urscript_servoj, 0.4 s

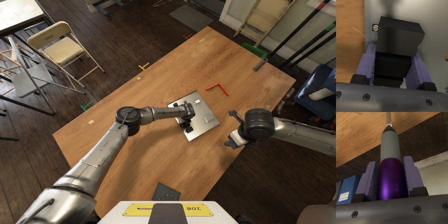R joints 69 73 -85 142 85 -96 48, 270 -305 282, -25 -10 -96, 38 -93 -1, 36. L joints 59 -5 -103 62 65 -68 105, 453 -111 26, 0 1 -100, 48 -88 0, 44. Torso joints 433. Base. Head 0 69. Camera 216 0 796, 36 0 -93, 0 -100 0
servoj([1.2017, 1.2676, -1.4876, 2.4871, 1.4813, -1.6706, 0.8362]) # right
rq_move(157) # right
servoj([1.0278, -0.0931, -1.8051, 1.0835, 1.1414, -1.1903, 1.8277]) # left
rq_move(135) # left
set_torso([0.433])
set_base([0.000, 0.000, 0.0000])
set_head([0.0019, 1.2000])

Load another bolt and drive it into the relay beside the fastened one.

servoj([1.2040, 1.2650, -1.4873, 2.4890, 1.4818, -1.6777, 0.8403]) # right
rq_move(255) # right
servoj([1.0202, -0.0953, -1.8067, 1.0767, 1.1366, -1.1849, 1.8263]) # left
rq_move(162) # left
